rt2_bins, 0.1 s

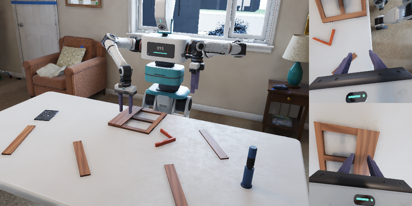R 524 -72 69, 0 -1 -100, -1 -100 1, 53. L 392 318 233, 0 0 -100, -100 0 0, 68. Base. Camera 1935 683 767, -86 -34 -37, -38 92 3

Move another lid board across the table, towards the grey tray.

0 127 124 128 128 128 126 150 130 125 128 128 128 126 120 128 128 125
